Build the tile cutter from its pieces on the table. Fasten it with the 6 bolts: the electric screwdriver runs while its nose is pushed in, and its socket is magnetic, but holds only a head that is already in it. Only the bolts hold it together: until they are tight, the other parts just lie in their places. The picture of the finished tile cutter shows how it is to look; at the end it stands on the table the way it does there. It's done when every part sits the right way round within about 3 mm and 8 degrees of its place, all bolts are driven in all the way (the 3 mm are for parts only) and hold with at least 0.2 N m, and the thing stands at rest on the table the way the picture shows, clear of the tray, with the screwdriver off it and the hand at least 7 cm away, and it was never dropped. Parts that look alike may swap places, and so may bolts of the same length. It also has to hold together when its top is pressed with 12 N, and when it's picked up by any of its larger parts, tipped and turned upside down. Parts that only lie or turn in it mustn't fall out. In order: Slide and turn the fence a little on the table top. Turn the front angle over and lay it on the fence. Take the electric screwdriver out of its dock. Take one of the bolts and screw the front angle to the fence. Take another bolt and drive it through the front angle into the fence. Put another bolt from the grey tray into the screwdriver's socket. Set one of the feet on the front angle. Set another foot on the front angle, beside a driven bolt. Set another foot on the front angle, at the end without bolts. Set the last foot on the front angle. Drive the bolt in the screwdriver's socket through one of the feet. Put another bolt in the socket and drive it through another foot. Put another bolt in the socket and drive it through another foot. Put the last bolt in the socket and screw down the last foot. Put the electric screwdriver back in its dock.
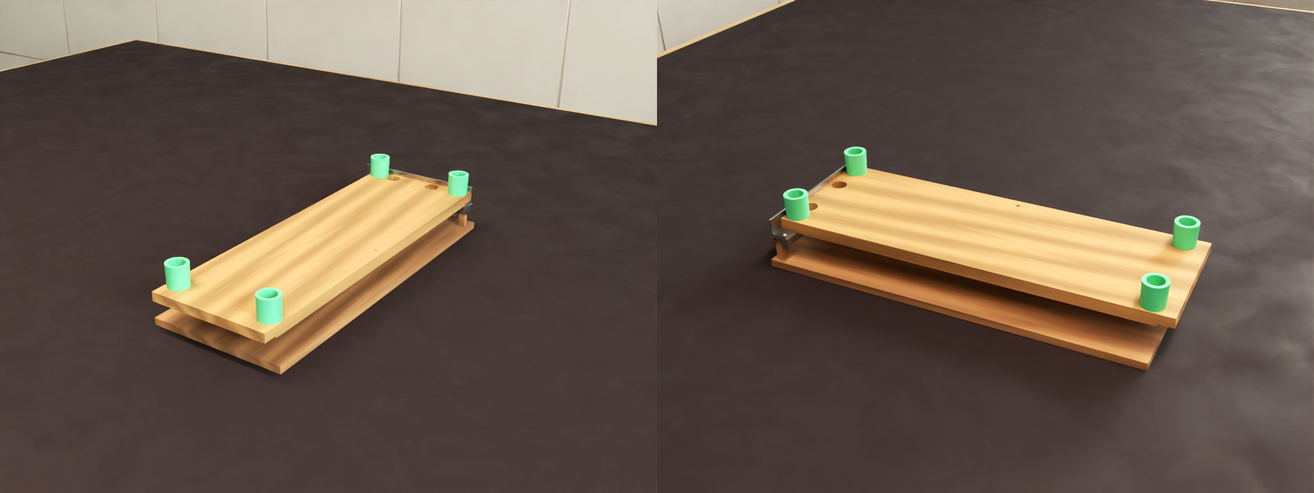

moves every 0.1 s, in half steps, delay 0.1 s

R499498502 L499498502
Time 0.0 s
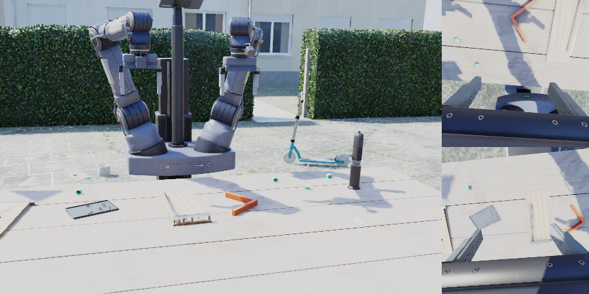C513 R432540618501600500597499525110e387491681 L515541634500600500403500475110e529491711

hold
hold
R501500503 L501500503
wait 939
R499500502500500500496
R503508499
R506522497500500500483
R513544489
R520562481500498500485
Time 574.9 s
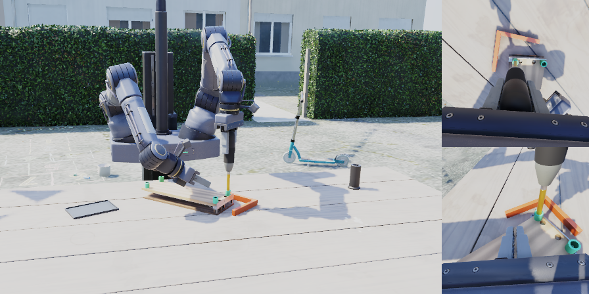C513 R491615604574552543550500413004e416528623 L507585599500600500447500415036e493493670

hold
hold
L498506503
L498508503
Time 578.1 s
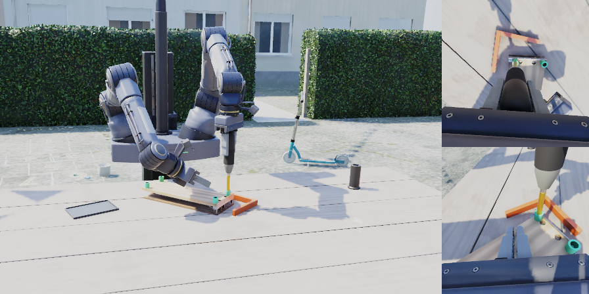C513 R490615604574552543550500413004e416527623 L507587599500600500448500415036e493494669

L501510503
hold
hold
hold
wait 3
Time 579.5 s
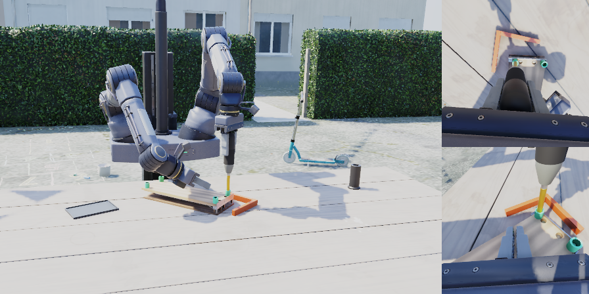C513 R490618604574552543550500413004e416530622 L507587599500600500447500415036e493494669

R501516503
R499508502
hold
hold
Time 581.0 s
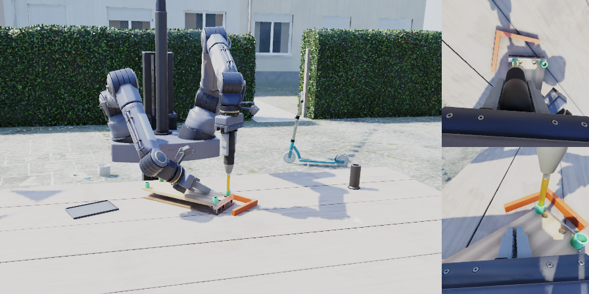C513 R490621604574553542550500413004e416532622 L507587599500600500447500415036e493494669

R499504502 L498494503
L498478503
R499502502 L498464503
R498492503 L500452504
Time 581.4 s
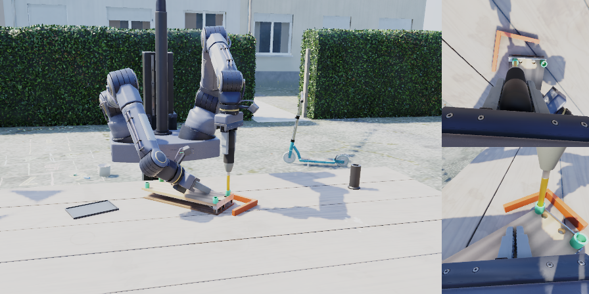C513 R491621604574553542550500413004e416532622 L507584600500600499447500415036e493492671

R498478503500500500510 L503448504
R494456499 L502440501
R485438494500500500533e492458514 L499432502
R470426488 L499434502
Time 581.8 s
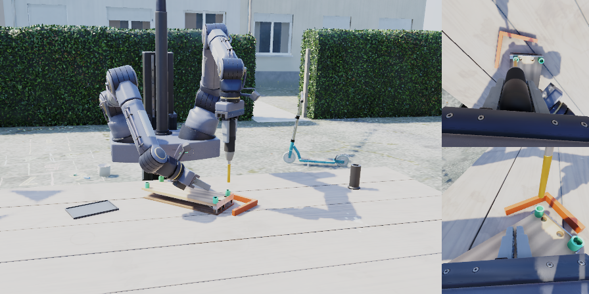C513 R490615603574553542550500413004e415525624 L507572600500600500447500415036e493489675

R461418483500500500540 L499444502
R458416481500500500539 L499462502
R460416482 L499476502
R462422481
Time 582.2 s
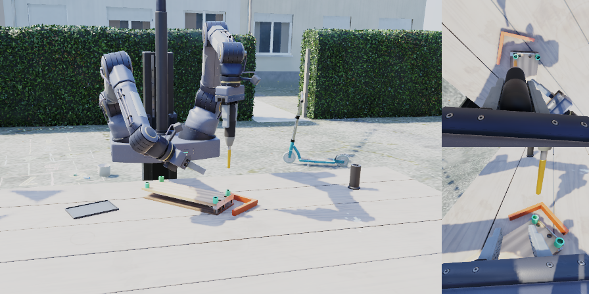C513 R481597600574553542550500413057e408514628 L507562600500600500447500415036e493488676

R462424478
R473444483
R484462488
R493484496 L501496503
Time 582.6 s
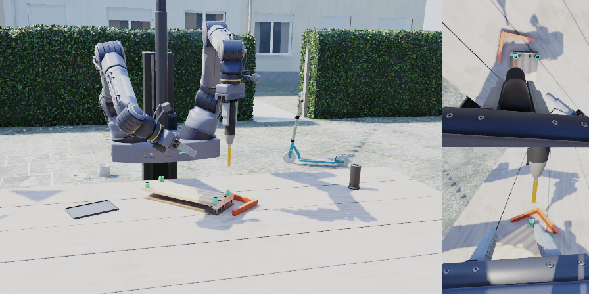C513 R474583596574553542550500413060e404508631 L507562600500600499447500415036e493488676

R498492499
hold
hold
hold
hold
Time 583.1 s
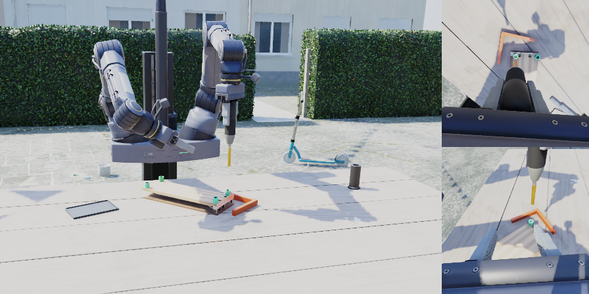C513 R474582595574553542550500413060e404508631 L507562600500600500447500415036e493488676

hold
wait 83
B500506500
B499519499
B499534497
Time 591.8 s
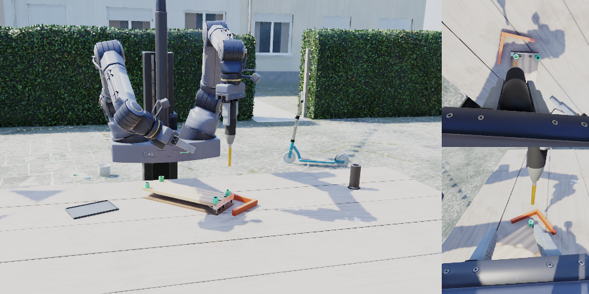C513 R476582596574552542550500413060e407508632 L509562600501600500447500415036e497488677

B499546496
B499553496
B498551496
B498545497
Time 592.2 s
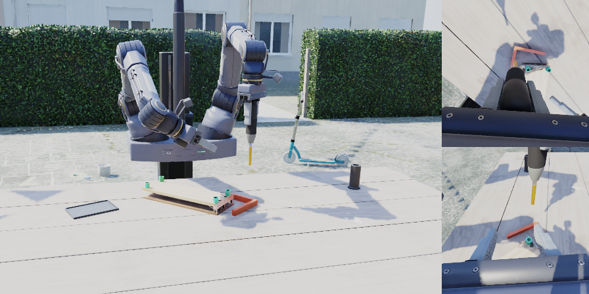C513 R497582602574553542549500413060e426508638 L530562606500600499446500416036e517488683

B499533498
B500518499
hold
hold
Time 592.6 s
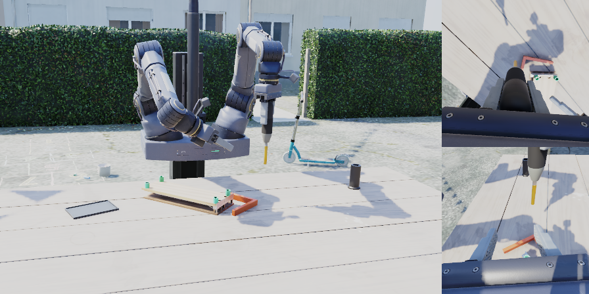C513 R505582604574553541549500413060e435508641 L538562608500600500446500416036e525488685

hold
hold
hold
hold
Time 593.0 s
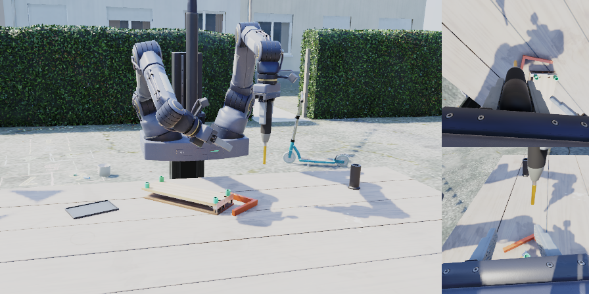C513 R505582604574553541549500413060e435508641 L538562608500600499446500416036e525488685

hold
hold
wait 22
L506496506
L516496512
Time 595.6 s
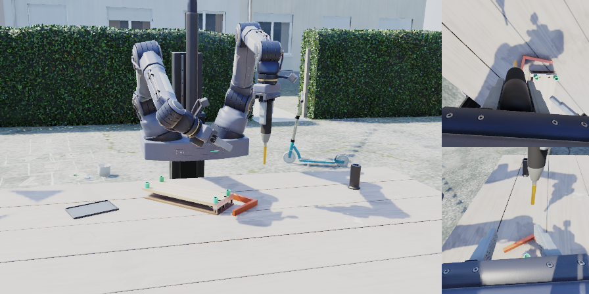C513 R504582604574553541549500413060e435508641 L538562609500600500446500416036e525488685

L540498523
L563500535
L577500543
L584500543
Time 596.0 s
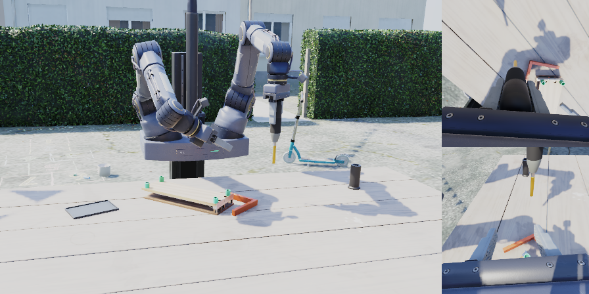C513 R504582604574553541549500413060e435508641 L551562615500600499446500416036e531486690

L588500543
L594500546
L588500547
L583502552
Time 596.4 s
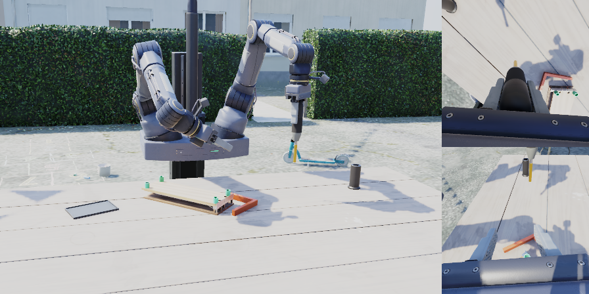C513 R505582604574553541549500413060e435508641 L571563624500600499446499416036e540485694

L585502552
L589504550
L593506547
L590504544
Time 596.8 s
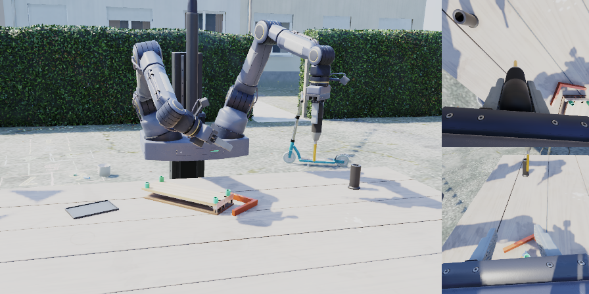C513 R505582604574553541549500413060e435508641 L591565634500600499446499416036e548486697

L591500546
L586498546
L587498549501500498500
L585502548
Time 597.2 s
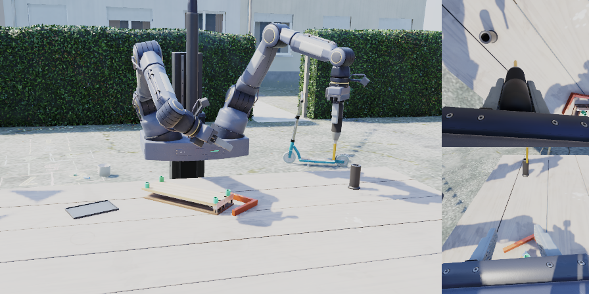C513 R505582604574553541549500413060e435508641 L611566644500600500446500416036e556489697

L579504542
L576502540
L561498534
L539496524
